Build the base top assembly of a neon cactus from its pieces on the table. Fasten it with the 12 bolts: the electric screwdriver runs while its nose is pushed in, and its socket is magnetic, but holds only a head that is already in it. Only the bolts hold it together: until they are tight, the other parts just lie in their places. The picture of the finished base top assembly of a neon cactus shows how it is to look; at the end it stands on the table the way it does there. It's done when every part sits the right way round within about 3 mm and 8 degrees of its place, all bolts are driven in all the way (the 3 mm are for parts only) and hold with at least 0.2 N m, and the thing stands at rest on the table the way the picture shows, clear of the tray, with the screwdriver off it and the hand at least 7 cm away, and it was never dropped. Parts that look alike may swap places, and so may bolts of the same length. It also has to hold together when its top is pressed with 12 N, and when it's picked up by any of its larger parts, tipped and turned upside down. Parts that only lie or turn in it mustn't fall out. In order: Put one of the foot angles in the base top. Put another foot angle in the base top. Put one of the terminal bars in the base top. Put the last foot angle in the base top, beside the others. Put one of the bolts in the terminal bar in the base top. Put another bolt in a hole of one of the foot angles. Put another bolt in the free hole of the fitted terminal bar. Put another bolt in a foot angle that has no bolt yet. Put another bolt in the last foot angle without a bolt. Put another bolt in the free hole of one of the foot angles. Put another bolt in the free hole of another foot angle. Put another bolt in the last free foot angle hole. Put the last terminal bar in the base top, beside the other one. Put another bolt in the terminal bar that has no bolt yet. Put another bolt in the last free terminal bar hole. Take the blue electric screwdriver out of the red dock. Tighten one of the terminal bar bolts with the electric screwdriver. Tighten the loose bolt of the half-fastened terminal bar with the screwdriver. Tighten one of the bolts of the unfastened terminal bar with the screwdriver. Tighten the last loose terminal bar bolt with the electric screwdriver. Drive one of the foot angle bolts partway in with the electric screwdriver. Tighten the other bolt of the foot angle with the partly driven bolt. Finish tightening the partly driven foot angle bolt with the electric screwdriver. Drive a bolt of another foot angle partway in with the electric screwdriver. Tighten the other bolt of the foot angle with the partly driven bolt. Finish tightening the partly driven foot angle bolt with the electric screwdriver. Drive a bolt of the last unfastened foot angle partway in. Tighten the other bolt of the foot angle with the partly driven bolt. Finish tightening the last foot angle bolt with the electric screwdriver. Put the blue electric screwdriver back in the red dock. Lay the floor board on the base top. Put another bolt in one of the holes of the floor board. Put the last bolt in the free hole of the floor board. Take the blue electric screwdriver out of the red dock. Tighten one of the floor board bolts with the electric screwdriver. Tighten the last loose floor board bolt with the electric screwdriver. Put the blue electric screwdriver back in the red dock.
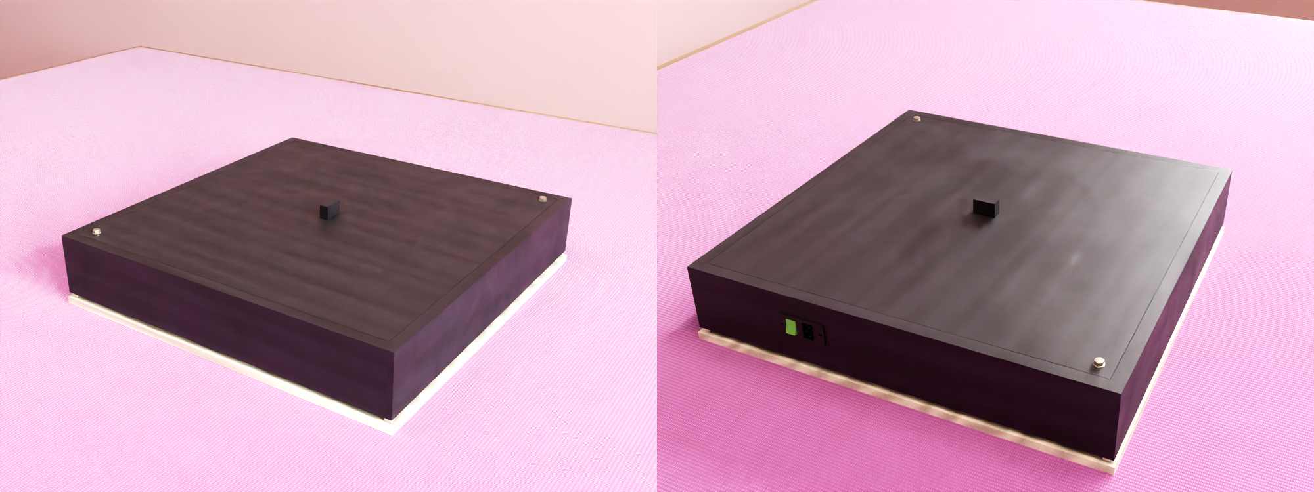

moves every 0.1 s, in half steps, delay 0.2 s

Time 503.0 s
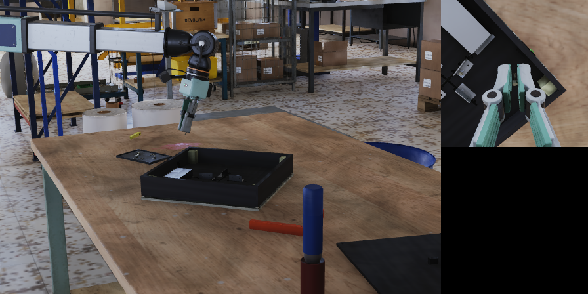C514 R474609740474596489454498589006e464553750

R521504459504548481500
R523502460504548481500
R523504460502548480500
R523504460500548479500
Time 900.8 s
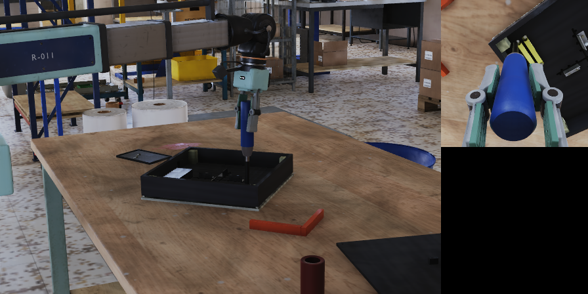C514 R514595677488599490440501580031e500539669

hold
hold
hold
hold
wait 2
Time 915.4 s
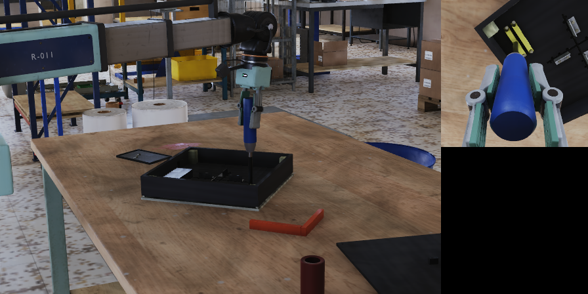C514 R516594685489599493439499580031e502538675

hold
hold
R503504499
hold
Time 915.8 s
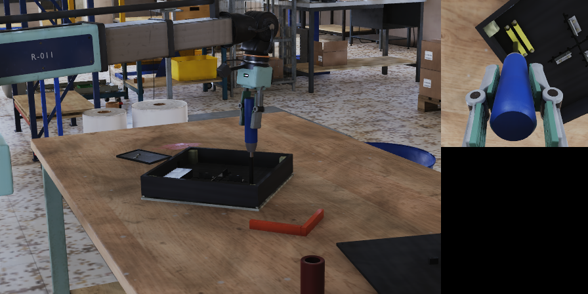C514 R516594685489599493439499580031e502538674

hold
R500498500500500500500
hold
hold
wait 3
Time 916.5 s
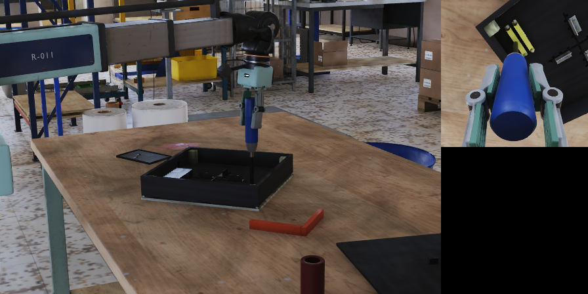C514 R516594685489599493439499580031e503538674

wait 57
R500498500
R500494500
R498492508
R497488517498500499500
R493490528
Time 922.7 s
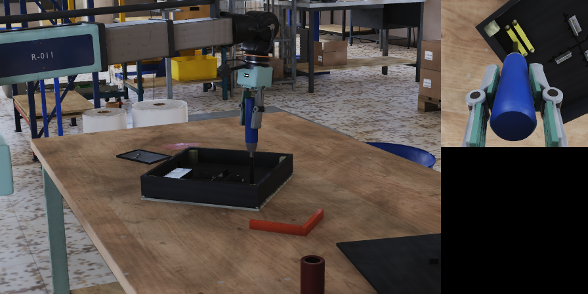C514 R516594685489599493439499580031e503538674

R493492537
R492496542
R491500543
R492502539
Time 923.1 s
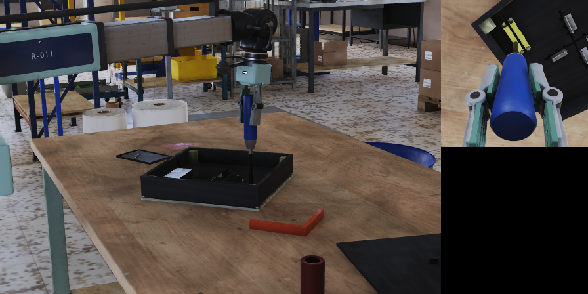C514 R516593687490599492439500580031e502537678

R494504531
R495504520
R499504511
hold
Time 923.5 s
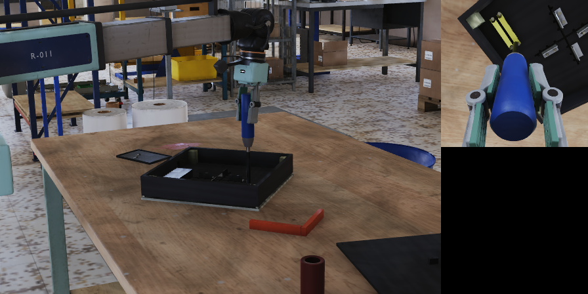C514 R514593694490599492439500579031e501537683

R499500502
hold
hold
hold
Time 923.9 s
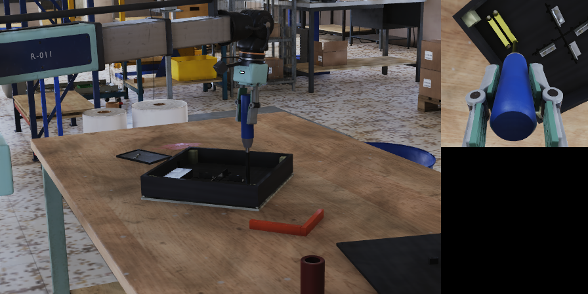C514 R514594696490599492439500580031e501538685

hold
hold
hold
hold
hold
hold
hold
hold
hold
hold
hold
hold
hold
hold
hold
R501498498
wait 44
R500500500
hold
hold
R500500500
R500502500
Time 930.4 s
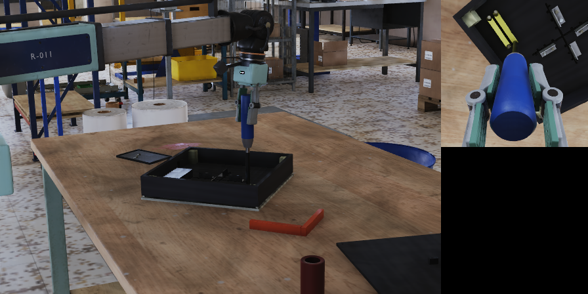C514 R514594695490599492439500580031e501538684

hold
hold
R500500500
R498500499
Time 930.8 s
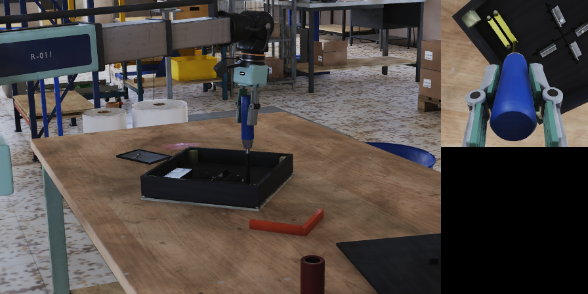C514 R514595695490599492439500580031e501539684

R498502499
hold
R500502500
hold
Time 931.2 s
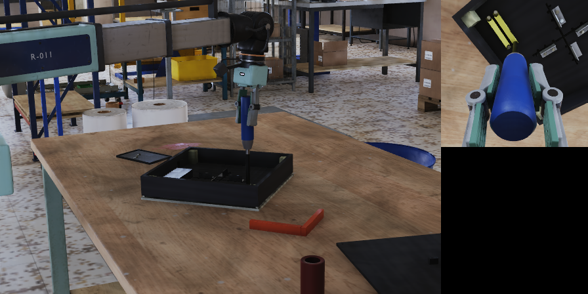C514 R514595695490599492439500580031e501539684

hold
hold
hold
hold
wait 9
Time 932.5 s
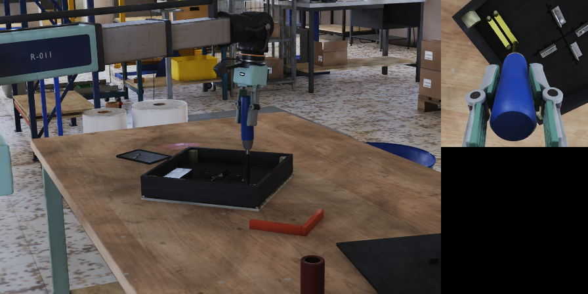C514 R514595695490599492439500580031e501539684

hold
R500504500
hold
R500506500
R500506500
R500508500
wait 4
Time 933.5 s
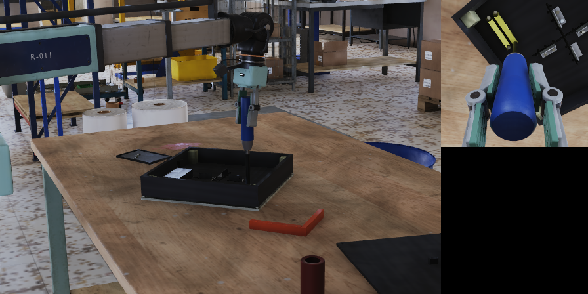C514 R514595695490599492439500580031e501540684

R499506502
R500508500500500500500
hold
hold
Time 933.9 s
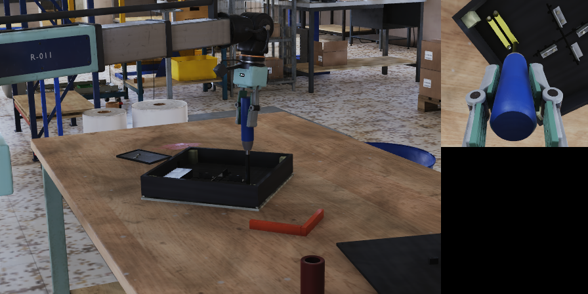C514 R514596695490599492439500580031e501540684

hold
hold
hold
R500508500
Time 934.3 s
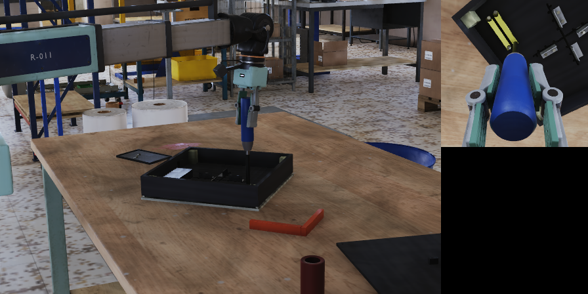C514 R514596695490599492439500580031e501540684

hold
hold
hold
hold
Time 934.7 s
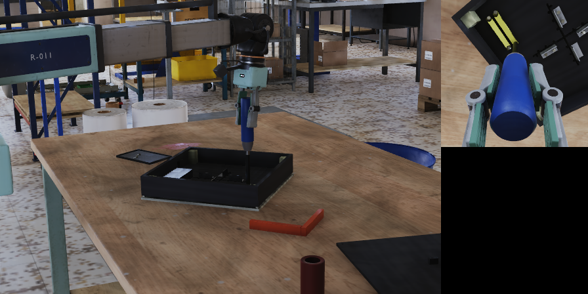C514 R514596695490599492439500580031e501540684

hold
hold
hold
hold
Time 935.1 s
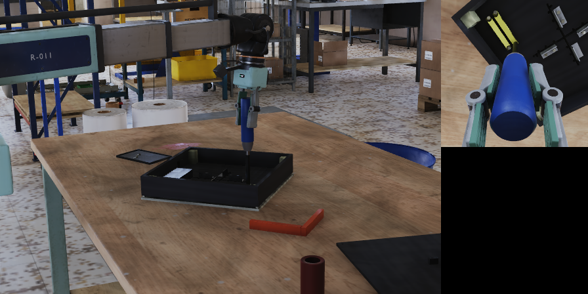C514 R514596695490599492439500580031e501540684

hold
hold
R500508500
hold
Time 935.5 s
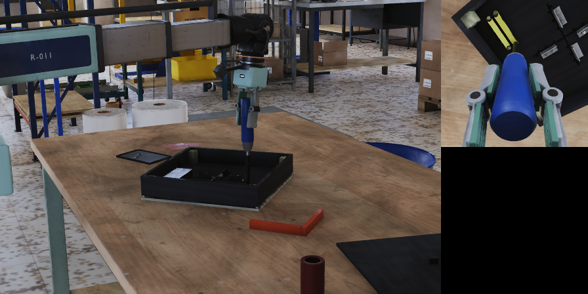C514 R514596695490599492439500580031e501540684

hold
hold
hold
R500508500
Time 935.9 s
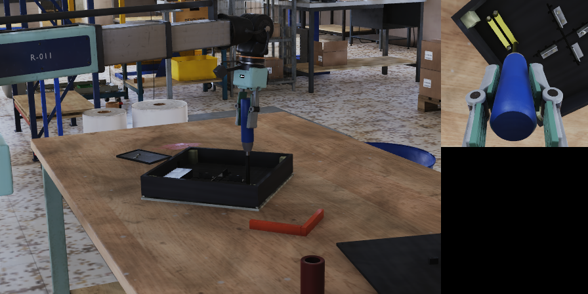C514 R514596695490599492439500580031e501540684

hold
hold
hold
hold
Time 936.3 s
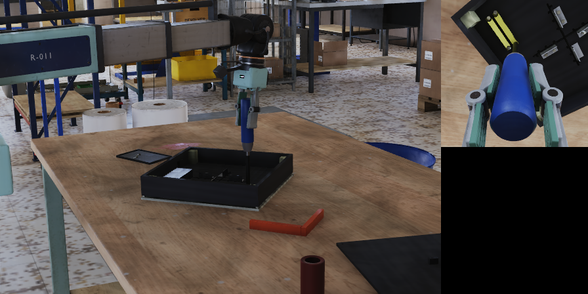C514 R514597695490599492439500580031e501541684

hold
hold
hold
hold
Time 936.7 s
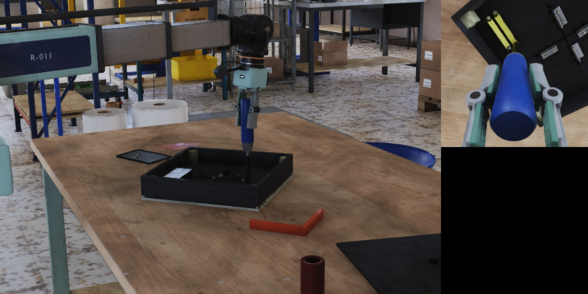C514 R514597695490599492439500580031e501541684

hold
hold
R500508500
hold
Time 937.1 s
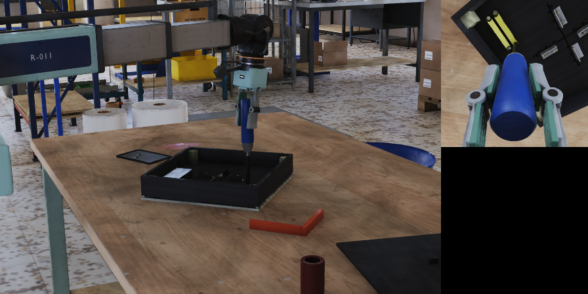C514 R514597695490599492439500580031e501541684

hold
R502508501
hold
R500508500
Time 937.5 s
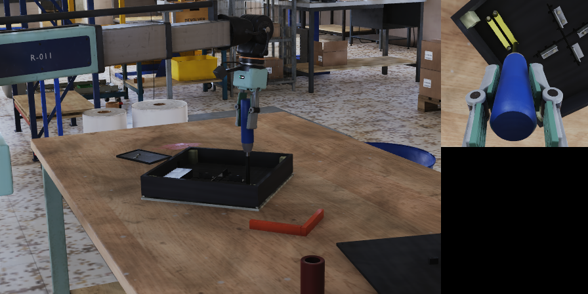C514 R514597695490599492439500580031e501541684

R500510500
hold
hold
hold
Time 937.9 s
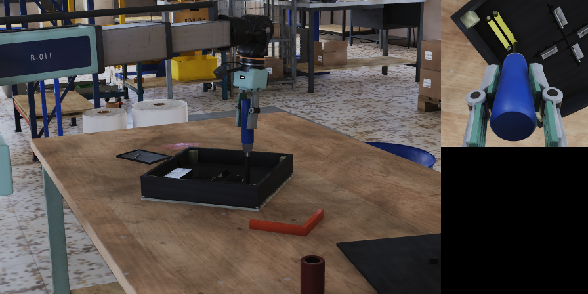C514 R514597695490599492439500579031e501541685

hold
hold
R500510500
hold
hold
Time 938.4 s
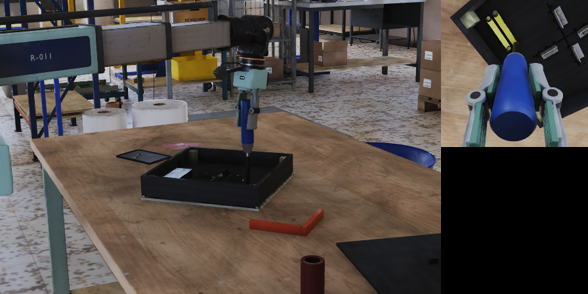C514 R514597695490599492439500579031e501541684

hold
hold
hold
hold
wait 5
